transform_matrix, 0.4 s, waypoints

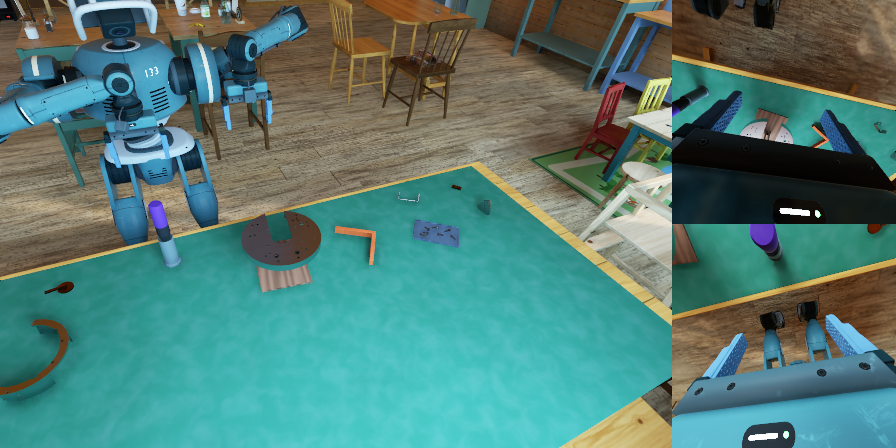R 352 -18 284, 0 0 -100, 0 -100 0, 110. L 302 286 314, 0 0 -100, 0 100 0, 110. Base. Camera 1375 29 876, -66 35 -66, 43 90 6
right matrix: 1.000 -0.002 0.001 0.352 -0.002 -1.000 0.001 -0.018 0.001 -0.001 -1.000 0.284; gripper: 0.110
left matrix: -1.000 0.000 -0.001 0.302 0.000 1.000 -0.002 0.286 0.001 -0.002 -1.000 0.314; gripper: 0.110
base: 0.000 0.000 0.000

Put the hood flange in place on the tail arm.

right matrix: 1.000 -0.002 0.001 0.352 -0.002 -1.000 0.001 -0.018 0.001 -0.001 -1.000 0.294
left matrix: -1.000 0.000 -0.001 0.302 0.000 1.000 -0.002 0.286 0.001 -0.002 -1.000 0.324
